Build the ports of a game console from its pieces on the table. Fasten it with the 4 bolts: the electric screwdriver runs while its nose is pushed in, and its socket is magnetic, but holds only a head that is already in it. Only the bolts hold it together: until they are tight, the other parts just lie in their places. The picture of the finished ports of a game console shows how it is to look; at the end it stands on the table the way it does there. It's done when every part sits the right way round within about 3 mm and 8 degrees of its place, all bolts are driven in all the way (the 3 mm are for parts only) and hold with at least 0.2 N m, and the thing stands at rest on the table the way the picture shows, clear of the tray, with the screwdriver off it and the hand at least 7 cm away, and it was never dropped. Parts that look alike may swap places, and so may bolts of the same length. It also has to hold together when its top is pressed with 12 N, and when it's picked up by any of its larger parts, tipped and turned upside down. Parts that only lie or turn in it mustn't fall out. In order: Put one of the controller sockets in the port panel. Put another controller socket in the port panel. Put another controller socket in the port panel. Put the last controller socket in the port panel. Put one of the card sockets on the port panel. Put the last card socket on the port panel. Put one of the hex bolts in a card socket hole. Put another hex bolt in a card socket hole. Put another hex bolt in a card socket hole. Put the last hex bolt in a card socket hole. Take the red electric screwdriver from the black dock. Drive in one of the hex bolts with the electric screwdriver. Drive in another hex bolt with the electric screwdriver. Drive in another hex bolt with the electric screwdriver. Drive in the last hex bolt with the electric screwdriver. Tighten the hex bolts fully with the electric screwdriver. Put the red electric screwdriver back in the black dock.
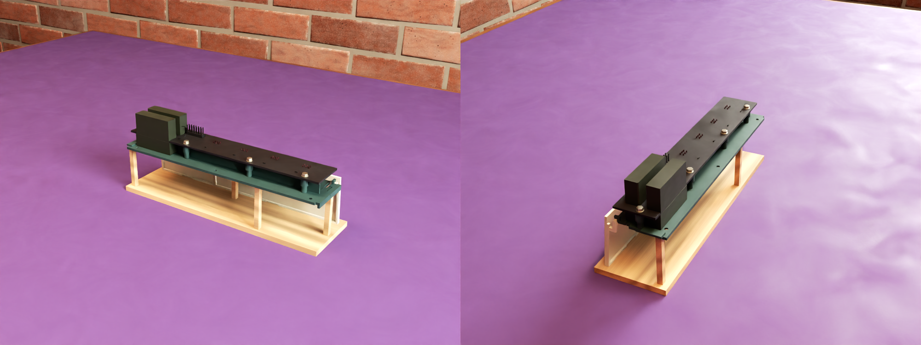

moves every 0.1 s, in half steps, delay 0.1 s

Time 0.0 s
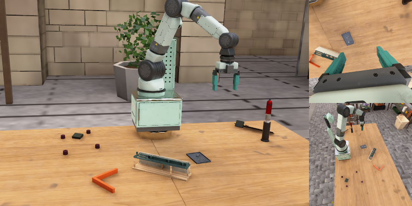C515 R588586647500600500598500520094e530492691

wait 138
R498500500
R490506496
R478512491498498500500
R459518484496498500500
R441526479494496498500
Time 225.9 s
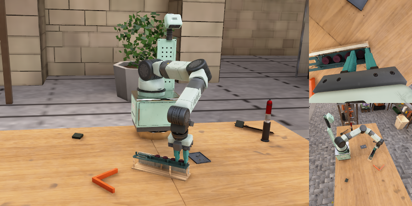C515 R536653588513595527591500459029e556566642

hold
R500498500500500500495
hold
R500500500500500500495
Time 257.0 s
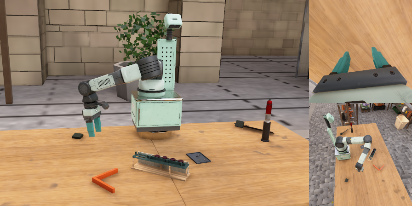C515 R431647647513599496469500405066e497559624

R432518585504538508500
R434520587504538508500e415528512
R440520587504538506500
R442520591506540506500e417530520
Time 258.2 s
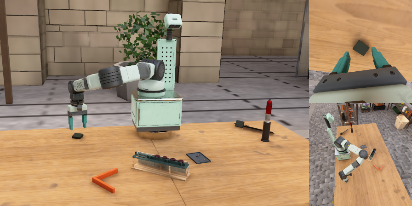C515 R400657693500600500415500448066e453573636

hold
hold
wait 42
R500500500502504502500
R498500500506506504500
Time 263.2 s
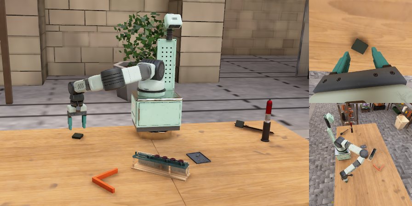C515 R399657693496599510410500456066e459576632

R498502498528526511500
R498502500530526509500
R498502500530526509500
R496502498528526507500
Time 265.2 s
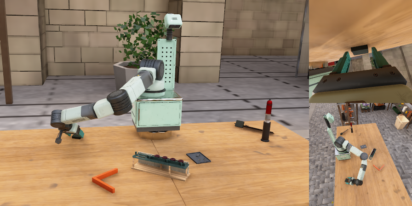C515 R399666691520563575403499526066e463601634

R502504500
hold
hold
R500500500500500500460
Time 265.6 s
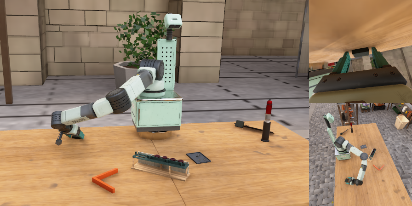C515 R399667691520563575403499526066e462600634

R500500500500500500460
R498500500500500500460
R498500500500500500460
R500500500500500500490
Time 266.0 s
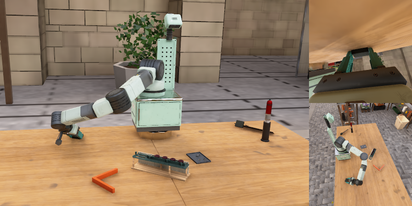C515 R399667691520563575403499526048e462600634

R500500500500500500490
R500500500500500500490
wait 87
R500494500
R500488500
R500478498498498500500
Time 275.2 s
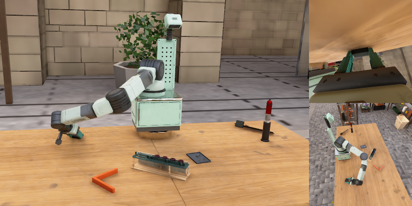C515 R399667691520563575403499526048e462600634

R500470496498494500500
R501464486494490500500
R503464476492484502500
R506470462486476501500
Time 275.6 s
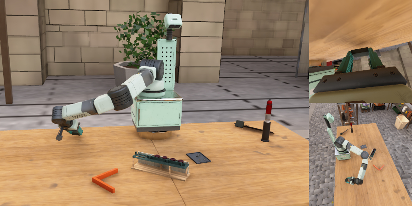C515 R399660689516566574402500521048e464595632

R510478454484470501500
R512482449480466501500
R512482447480466501500
R513482445480466499500
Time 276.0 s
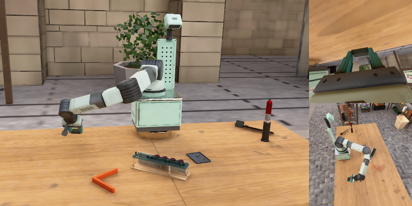C515 R401655678497576565400500496048e478582625

R514484447480466497500
R516486447480466495500e544442492
R519486445480464495500
R519486445480464493500
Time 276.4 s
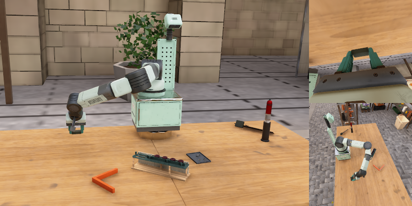C515 R404653668486583554403500474048e485573624

R519486445480466493500
R523486445480466491500
R527488443480466489500e520436511
R526490447483466487500
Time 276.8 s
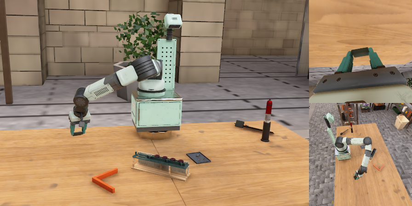C515 R408650657479591537413500451048e491559624

R528488449485464487500
R532488447485464487500
R536490450485466487500
R536490448485466485500
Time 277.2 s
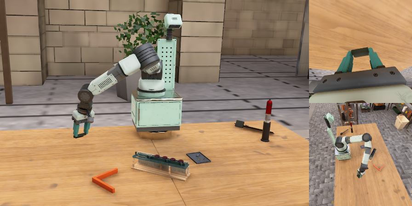C515 R415647645481596519430500428048e493544629

R534488452487466483500
R536488454487466481500
R540490458489466481500
R544490460489464481500
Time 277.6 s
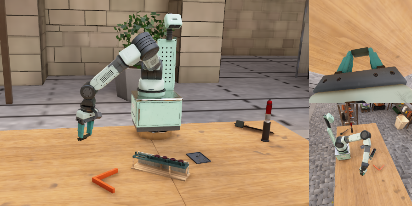C515 R422645636488599508447500415048e492536632

R546490460491464482500e495474514
R548490462493466480500
R548492462495466480500
R548490464495466480500
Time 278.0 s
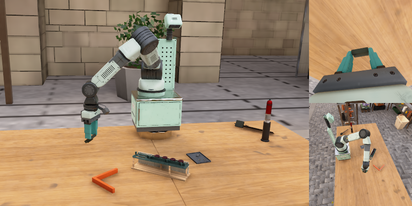C515 R432643628500600501470501404048e491530635

R548490464495466480500
R550490468497466478500
R549488470499466480500
R549488472499464480500
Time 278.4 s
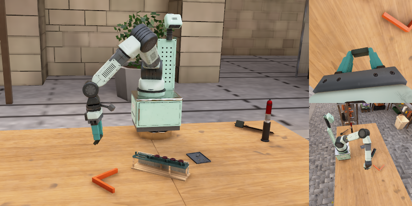C515 R442641621515599500495501400048e490527637

R549492472501464478500
R549494474503466478500
R551494476505466480500
R551492476505466480500
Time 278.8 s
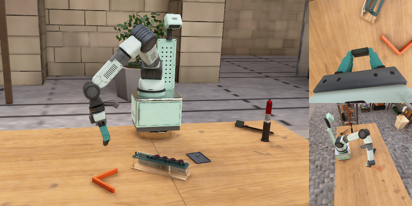C515 R452639615528596506520501402048e489528637

R555492477507466480500e511520486
R555492478507466480500
R555494482509464480500
R551494486511466480500
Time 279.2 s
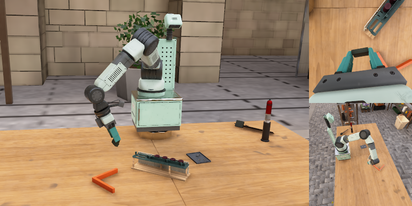C515 R463638611538590519544501410048e491531635

R551494488511466482500
R553494486511466482500
R555494486513466485500
R556494491515464485500
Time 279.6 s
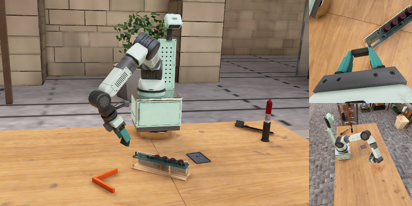C515 R474637608542583536565500424048e493536632

R554492494517464487500
R550494496517466487500
R548496496517466487500
R544506496515470489500
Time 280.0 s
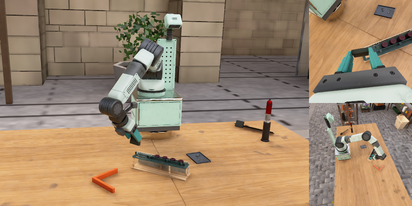C515 R486635606537573558584501445048e499544628

R536516496512476493500
R528526495508482494500
R518528495506488496500e515540489
R510526496
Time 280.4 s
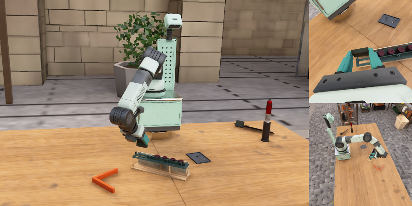C515 R492639605531567567591500458048e502553626

R504520500
R500512500
hold
hold
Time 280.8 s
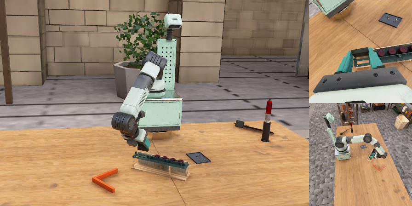C515 R493642605531566568591500458048e502555625

hold
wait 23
R500504500
R500508500
R502512500
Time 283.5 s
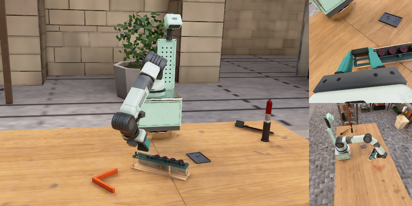C515 R492643605531566568591500458048e502556625

R502514500
R502518500
R500518500
R500516500
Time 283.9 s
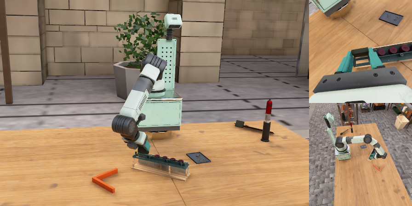C515 R493646605531566568591500458048e502557624

R498512500
R498510500
R498506500
R498504500
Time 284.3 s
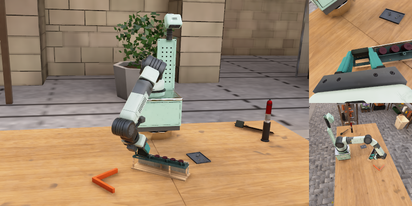C515 R493648605531566568591500458048e501560624

hold
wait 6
R500502500500500500514
R500502500500500500507
hold
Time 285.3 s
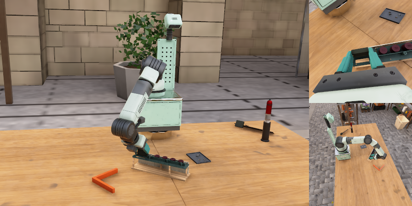C515 R492649605531566568591501458053e501560624

hold
hold
R500496498
R498494496
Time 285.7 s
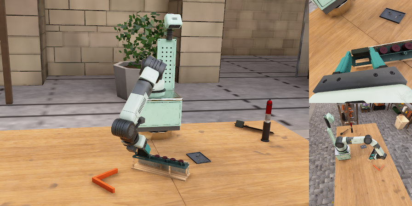C515 R492649605531566568591500458055e501560624

R496490494
R492486492
R493476488
R493468486
